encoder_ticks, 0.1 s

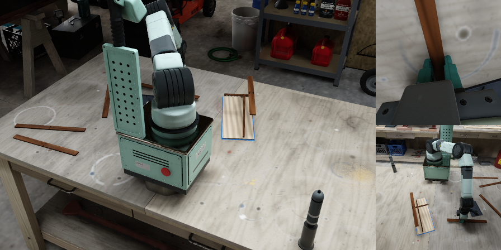R joints -39 68 -21 77 31 40 95, 510 232 32, 0 0 -100, -100 -4 0, 23. Camera -927 -554 1003, 72 37 -58, 45 -89 -1
1600,2827,1813,2924,2400,2504,3125,23

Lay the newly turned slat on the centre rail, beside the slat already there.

1598,2815,1810,2929,2397,2511,3126,0
